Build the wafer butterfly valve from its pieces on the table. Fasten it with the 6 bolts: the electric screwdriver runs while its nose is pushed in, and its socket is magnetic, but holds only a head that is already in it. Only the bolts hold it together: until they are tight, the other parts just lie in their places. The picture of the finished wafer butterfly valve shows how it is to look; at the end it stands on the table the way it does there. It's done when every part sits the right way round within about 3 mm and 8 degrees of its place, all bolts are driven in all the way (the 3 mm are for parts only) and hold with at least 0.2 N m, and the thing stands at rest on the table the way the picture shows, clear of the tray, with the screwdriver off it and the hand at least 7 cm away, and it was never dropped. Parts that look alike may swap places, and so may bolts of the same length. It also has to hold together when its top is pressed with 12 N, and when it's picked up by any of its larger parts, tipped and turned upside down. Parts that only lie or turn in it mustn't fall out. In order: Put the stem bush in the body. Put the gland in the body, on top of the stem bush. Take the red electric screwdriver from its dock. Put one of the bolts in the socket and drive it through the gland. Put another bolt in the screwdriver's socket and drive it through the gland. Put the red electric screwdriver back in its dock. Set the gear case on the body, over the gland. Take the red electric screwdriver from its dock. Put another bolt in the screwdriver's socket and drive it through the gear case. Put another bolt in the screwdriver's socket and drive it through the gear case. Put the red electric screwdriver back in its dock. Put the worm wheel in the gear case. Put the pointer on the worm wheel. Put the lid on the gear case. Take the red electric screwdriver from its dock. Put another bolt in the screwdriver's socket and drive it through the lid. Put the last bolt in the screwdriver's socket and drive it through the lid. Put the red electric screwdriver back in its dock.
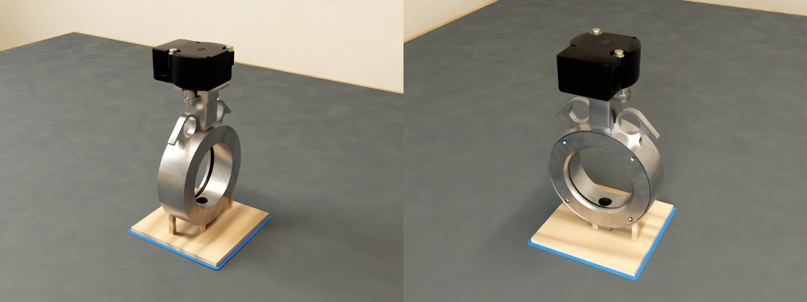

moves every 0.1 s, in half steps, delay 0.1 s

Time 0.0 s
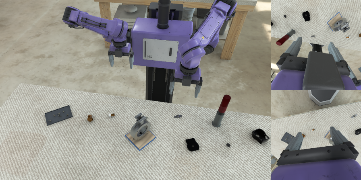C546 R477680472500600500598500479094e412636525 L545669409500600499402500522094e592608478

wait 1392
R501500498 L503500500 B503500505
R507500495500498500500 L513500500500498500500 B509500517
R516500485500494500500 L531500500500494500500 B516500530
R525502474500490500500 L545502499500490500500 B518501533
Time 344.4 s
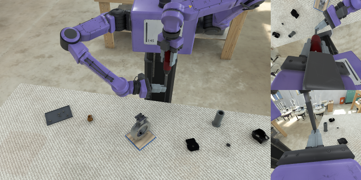C546 R531689437597521513513500401002e418640476 L531649437499600499428500570035e611587462

L501496498498558499500e510526477
L500496500498558499500
L500496500497558500500
L500496500499556502500
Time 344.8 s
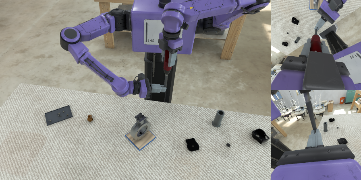C546 R531689437597521513513500401002e418640476 L531649437499600500451500587035e612590458

L502496501499556502500
L502496501498548499500
hold
L500498500498518499500
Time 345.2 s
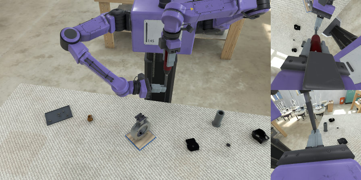C546 R531689437597521513513500401002e418640476 L531649437498600500478500598035e613594456

hold
hold
hold
hold
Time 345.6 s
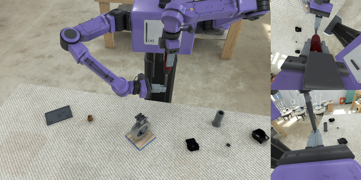C546 R531689437597521513513500401002e418640476 L531649437498600500486500599035e613594455

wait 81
R499502502500500500515
hold
hold
hold
hold
L502496501
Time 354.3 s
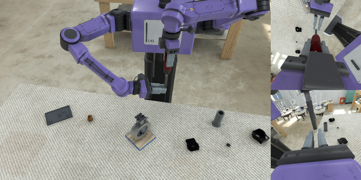C546 R531690437597521513513500401017e418640476 L531649437499600499486500599035e613594455

hold
R497498500
R493496499
R476492498 L500492500
R454488498 L500488500
R427486496496498502500 L494482498500496500500
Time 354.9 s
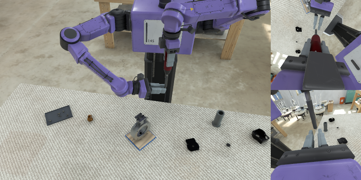C546 R530689437597521513513500401017e417640476 L531649437499600499486500599035e613594455

R403488493489496504500 L487480494500490500500
R383498495477492509500 L473486479500476500500e471492497
R372514499461488514500 L458498466500464500500
R367532505446482520500 L439516448500446500500
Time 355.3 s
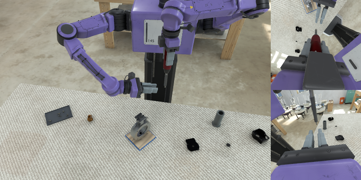C546 R518688436596523513514496401017e413637483 L530646436499600499482500598035e611593456

R366548506431476525500e463500571 L425534433499432502500
R362558511423470529500 L415546424499422502500
R357562510419466530492 L412550422499420502500
R356562511420462532500 L415548424497422500500e388522486
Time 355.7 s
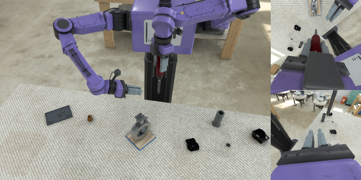C546 R498693437592537512525469408017e407636493 L520650428499600500453500588035e600592454

R356562511422458533500 L418544430497426500500
R356562511423452534500 L426540436497432500500
R356560511426450534500 L432538442499438502500
R357558510429446534500 L439534448499444502500
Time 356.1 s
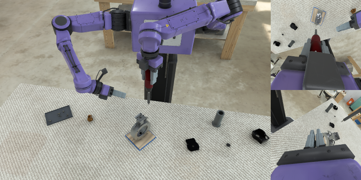C546 R475703438581558510551439439009e402638505 L506658416500600499421500561035e580597452

R359558511432444534500 L444532452499450502500
R362556511436440535500 L453530460499458502500
R362556511439438535500 L460528466499466502500
R362556511443436536500 L473524477499476502500
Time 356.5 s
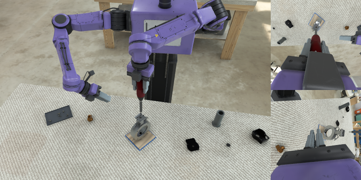C546 R457711440570571508570434473009e401639511 L499663409500600499409500541035e571601451

R362558511446432535500 L485518487499484502500
R359558511449428538500 L495512493
R357556510452426538500
R355554510456424539500
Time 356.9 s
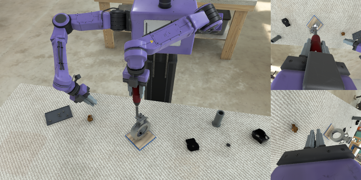C546 R436719441554584506582446517009e400641515 L495666406500600499405500531035e566605451

R355554510459422539500 L500498500
R357552510465424538500
R365548511470426538500
R376544510476432535500
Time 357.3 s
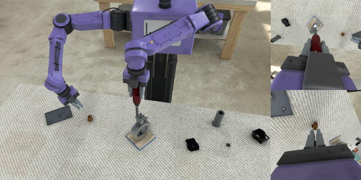C546 R415727442536593503576469557009e400642517 L495667406499600499405500531035e566605451

R389540510481438531500
R401536508484444528500
R410532507488450526500
R418534506489456525500
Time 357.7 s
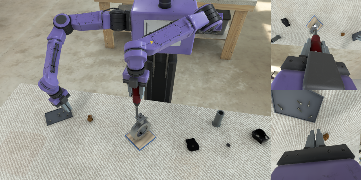C546 R398734444520598501556487582009e400642517 L495667406499600499405500531035e566605451

R430538506490460521500
R445542503493468518500
R461542503495476512500e502512486
R477538502496486507500
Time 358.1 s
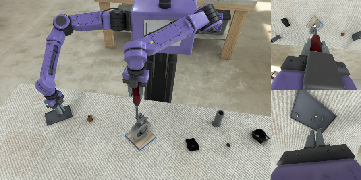C546 R387739444509600499538497592009e400643515 L495667406499600499405500531035e566605451

R489530504
R496520502
hold
hold
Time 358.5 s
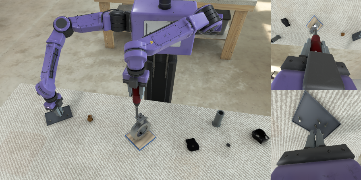C546 R384744445506600499532499595009e401645513 L495667406499600499405500531035e566606451

hold
hold
hold
hold
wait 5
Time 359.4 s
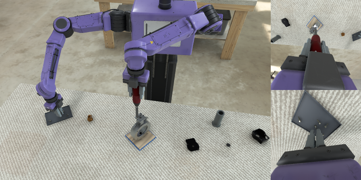C546 R384745445506600498532500595009e401645513 L495667406499600499405500531035e566606451

hold
hold
hold
hold
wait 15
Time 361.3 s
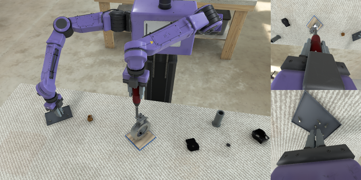C546 R384745445506600498532500595009e401645513 L495667406499600499405500531035e566606451

hold
hold
hold
hold
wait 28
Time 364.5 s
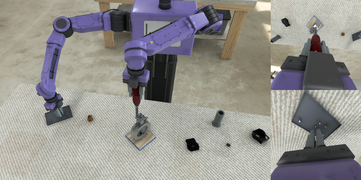C546 R384745445506600498532500595009e401645513 L495667406499600499405500531035e566606451

hold
hold
hold
hold
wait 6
